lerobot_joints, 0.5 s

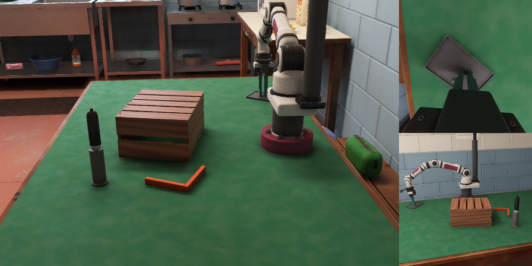R joints 91 64 60 -20 71 160, -7 -509 776, 0 9 -100, 100 0 0, 10. Camera 329 1348 1376, -3 -92 -39, -100 4 -2
{"j1.pos": 90.9, "j2.pos": 64.5, "j3.pos": 60.1, "j4.pos": -19.7, "j5.pos": 70.9, "j6.pos": 159.6, "grip.pos": 12}

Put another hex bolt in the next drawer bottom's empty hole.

{"j1.pos": 90.3, "j2.pos": 61.4, "j3.pos": 62.9, "j4.pos": -19.9, "j5.pos": 70.4, "j6.pos": 159.1, "grip.pos": 0}
